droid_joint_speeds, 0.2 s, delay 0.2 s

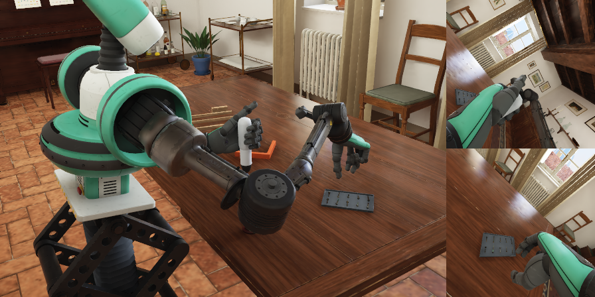R joints 48 61 -36 106 57 -69 23, 560 -287 153, 0 1 -100, 98 17 1, 36, tips 14 21 124, 23 72 126, 6 72 126, -10 40 66, -21 39 59. L joints 46 5 -90 121 125 70 -12, 319 -236 309, 30 -93 21, -94 -32 -6, 0, tips 66 -96 78, 21 -45 87, 5 -39 81, -11 -37 76, -29 -46 78. Torso joints 229. Base. Camera -230 -1033 706, 44 79 -41, 86 -50 -4

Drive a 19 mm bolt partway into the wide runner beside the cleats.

[0.00, 0.00, 0.00, 0.00, 0.00, 0.00, 0.00, 0.63, 0.000, 0.000, 0.000, 0.000, 0.000, 0.000, 0.000, 0.000, 0.000, 0.000, 0.000, 0.000, 0.000, 0.000, 0.000, 0.00, 0.00, 0.00, 0.00, 0.00, 0.00, 0.00, 1.00, 0.000, 0.000, 0.000, 0.000, 0.000, 0.000, 0.000, 0.000, 0.000, 0.000, 0.000, 0.000, 0.000, 0.000, 0.000, 0.000, 0.000, 0.000, 0.00]
